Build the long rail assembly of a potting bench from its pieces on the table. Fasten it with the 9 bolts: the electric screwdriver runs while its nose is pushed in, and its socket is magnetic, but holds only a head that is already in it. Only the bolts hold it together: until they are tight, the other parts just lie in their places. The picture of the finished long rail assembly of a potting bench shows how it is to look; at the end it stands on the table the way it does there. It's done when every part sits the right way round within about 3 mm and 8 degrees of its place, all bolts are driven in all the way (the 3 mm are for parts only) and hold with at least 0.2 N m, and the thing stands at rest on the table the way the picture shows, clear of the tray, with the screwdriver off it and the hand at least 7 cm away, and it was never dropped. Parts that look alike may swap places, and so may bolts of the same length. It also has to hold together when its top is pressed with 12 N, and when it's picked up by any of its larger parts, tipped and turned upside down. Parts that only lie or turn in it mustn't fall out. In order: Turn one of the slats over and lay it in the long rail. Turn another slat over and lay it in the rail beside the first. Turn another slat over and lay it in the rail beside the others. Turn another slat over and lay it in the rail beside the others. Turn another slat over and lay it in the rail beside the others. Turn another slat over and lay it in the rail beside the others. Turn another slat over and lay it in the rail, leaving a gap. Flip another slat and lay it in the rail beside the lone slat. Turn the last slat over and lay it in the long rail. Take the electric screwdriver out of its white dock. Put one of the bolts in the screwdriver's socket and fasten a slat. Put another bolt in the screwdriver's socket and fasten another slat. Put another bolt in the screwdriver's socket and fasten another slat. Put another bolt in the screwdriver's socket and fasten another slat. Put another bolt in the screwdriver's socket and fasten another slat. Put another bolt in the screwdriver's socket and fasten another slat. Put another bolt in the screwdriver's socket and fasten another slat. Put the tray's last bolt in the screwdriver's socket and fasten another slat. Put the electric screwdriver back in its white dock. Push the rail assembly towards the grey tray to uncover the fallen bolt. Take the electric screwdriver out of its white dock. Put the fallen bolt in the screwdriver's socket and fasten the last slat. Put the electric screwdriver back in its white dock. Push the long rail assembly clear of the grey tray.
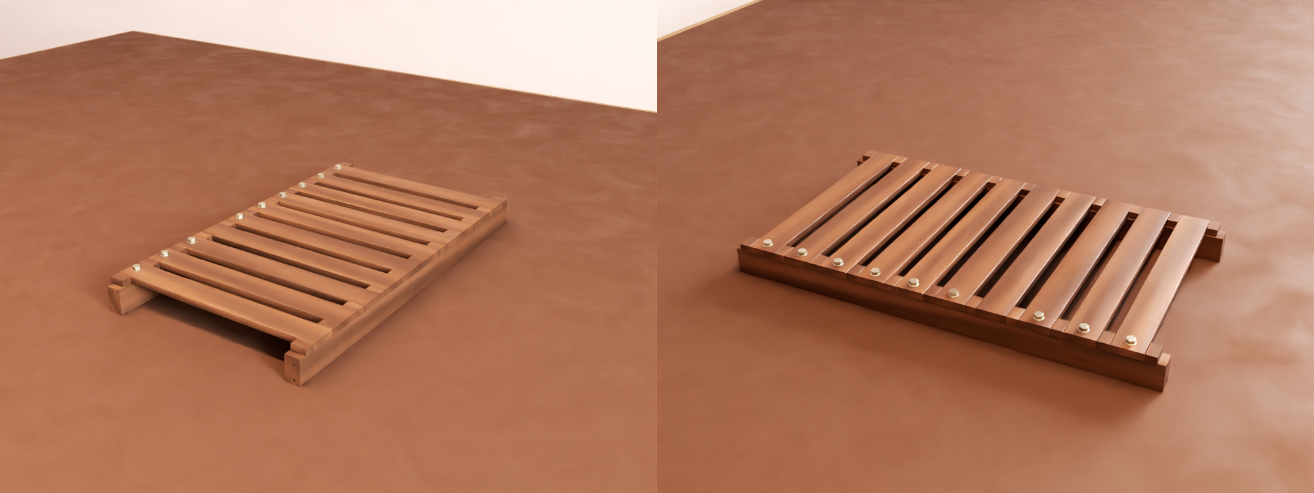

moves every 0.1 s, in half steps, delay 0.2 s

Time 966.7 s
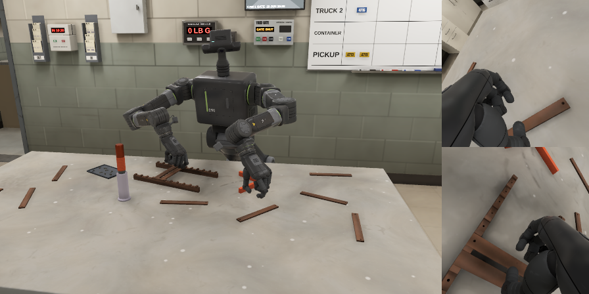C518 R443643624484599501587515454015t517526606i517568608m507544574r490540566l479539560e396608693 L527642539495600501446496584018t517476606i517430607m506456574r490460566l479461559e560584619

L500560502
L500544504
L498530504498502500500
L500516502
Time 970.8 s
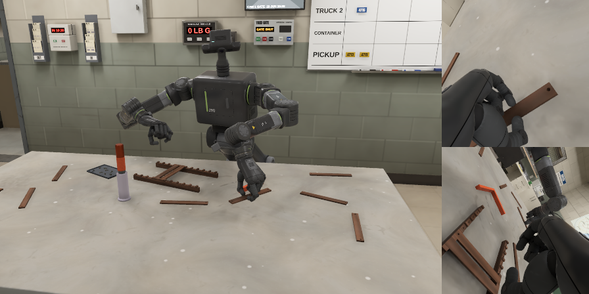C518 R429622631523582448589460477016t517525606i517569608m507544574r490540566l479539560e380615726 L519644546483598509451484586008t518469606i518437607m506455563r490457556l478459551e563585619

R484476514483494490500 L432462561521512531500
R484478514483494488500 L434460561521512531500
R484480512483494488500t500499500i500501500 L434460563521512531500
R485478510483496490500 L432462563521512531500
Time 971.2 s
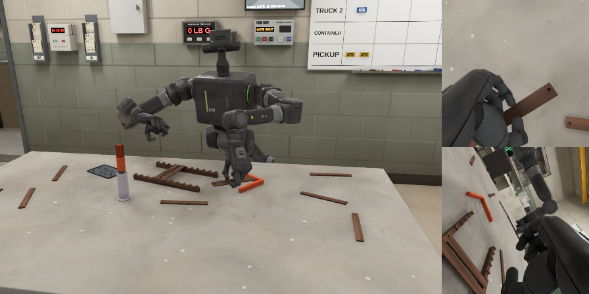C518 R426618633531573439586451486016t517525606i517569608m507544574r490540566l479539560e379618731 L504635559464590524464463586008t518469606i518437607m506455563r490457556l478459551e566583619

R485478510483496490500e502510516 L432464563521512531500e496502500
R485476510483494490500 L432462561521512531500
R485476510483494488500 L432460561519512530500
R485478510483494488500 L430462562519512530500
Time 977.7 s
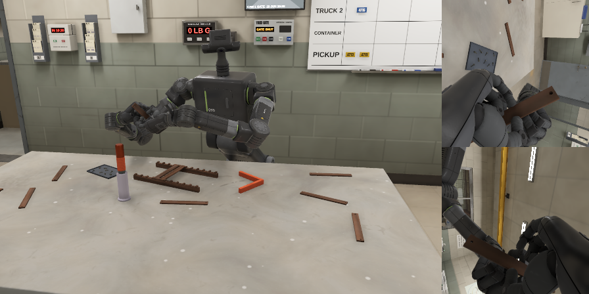C518 R418597631558504418560430539018t517524606i517570608m507544574r490540566l479539560e394638730 L420590634446474580572436527008t517469606i518437608m506455563r490457556l478459551e533608625

R516500484
R512498487
R507498493
hold
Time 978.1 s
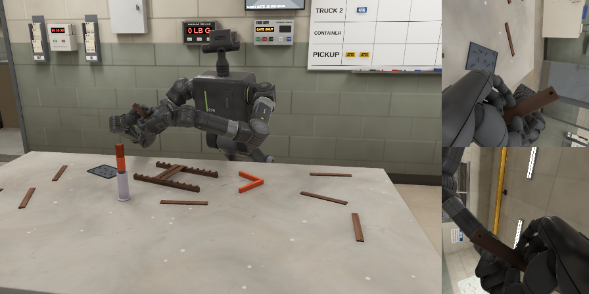C518 R421597627554501416561431539018t517524606i517570608m507544574r490540566l479539560e398641728 L420590634446474580572436527008t517469606i518437608m506455563r490457556l478459551e533608625

hold
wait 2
Lt501493497
hold
hold
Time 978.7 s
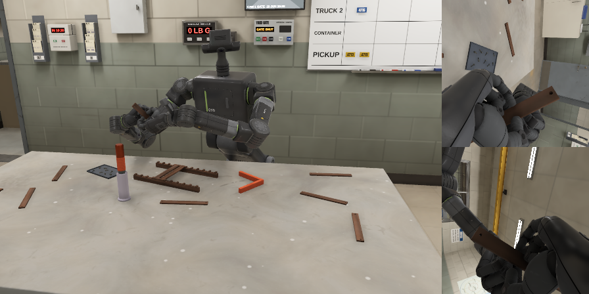C518 R422597627554501416561431539018t517524606i517570608m507544574r490540566l479539560e398641727 L420590634446474580572436527008t517469606i518437608m506455563r490457556l478459551e533608625

hold
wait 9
R502496502498500502500
Rt500502500i500498500
R502496502498502502500t500505500i500495500
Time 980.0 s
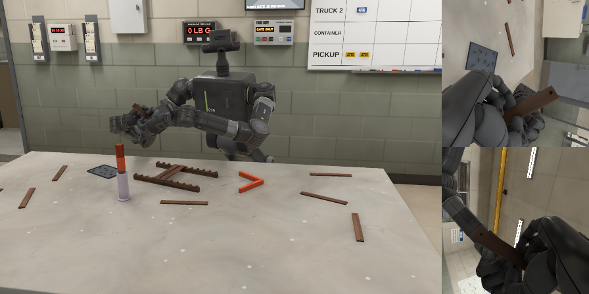C518 R422597627555501416561431539018t517524606i517570608m507544574r490540566l479539560e398641727 L420590634446474580572436527008t517469606i518437608m506455563r490457556l478459551e533608625

Ri500495500
Ri500495500
Ri501495500
Rt501502500i501495500
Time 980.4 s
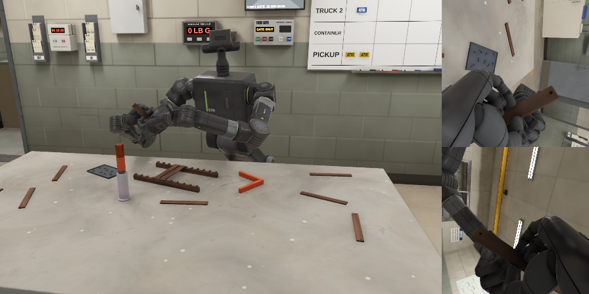C518 R422597627554500416562432539012t517528606i517565608m507544574r490540566l479539560e398641727 L420590634446474580572436527008t517469606i518437608m506455563r490457556l478459551e533608625

Rt500503500i500499500
Rt500500499i500498499
Rt500502498i501496497m500500499r500500499l500500499
Rt500504498i501493497m500500497r500500497l501500497
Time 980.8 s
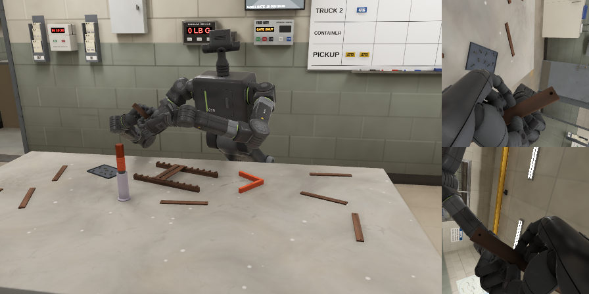C518 R422597627554500416562432539009t517529607i518562609m507544574r490540566l479539560e398641727 L420590634446474580572436527008t517469606i518437608m506455563r490457556l478459551e533608625

Ri501494497
Rt501504499i501494498m500500497r500500497l501500497
Rm500500497r500500497l500500498
Rt500504498m500500497l500500498
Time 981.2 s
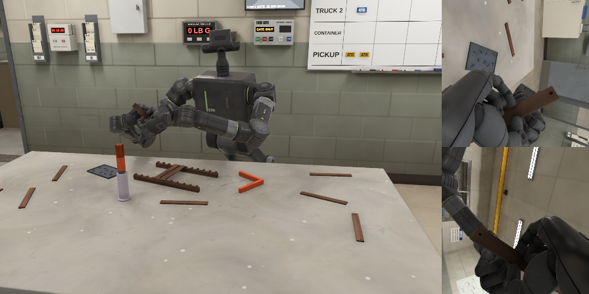C518 R422597627554500416562432539007t517530606i518561608m507544571r490540563l479539557e398641727 L420590634446474580572436527008t516469606i518437608m506455563r490457556l478459551e533608625

Ri501493497m500500497r500500497l500500498
Rm500500497l500501498
Rm500500497r500501497l500501498
Rm500500497l500501498
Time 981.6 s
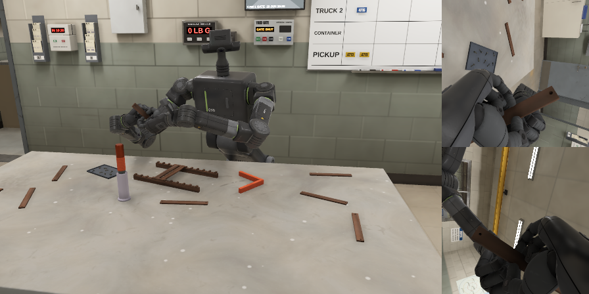C518 R422597627554500416562432539007t518531606i518562608m507544567r490540560l479539554e398641727 L420590634446474580572436527008t517469606i518437608m506455563r490457556l478459551e533608625

Rm500500497l500501498
Rm500501498r499501498
Rl500501499
Rr499501499
Rr500502499
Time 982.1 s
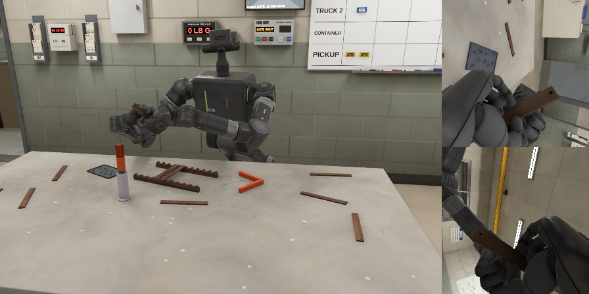C518 R422597627554500416562432539007t518531606i518562608m507545563r490542556l478541552e398641727 L420590634446474580572436527008t517469606i518437608m506455563r490457556l478459551e533608625

hold
Rr500501500
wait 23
Rt499503498
hold
hold
hold
hold
hold
hold
hold
Lt501494497
Lt501497499i501503499
Lt500501500i500499500
hold
Lt500502500i500498500
Lt500503500i500497500
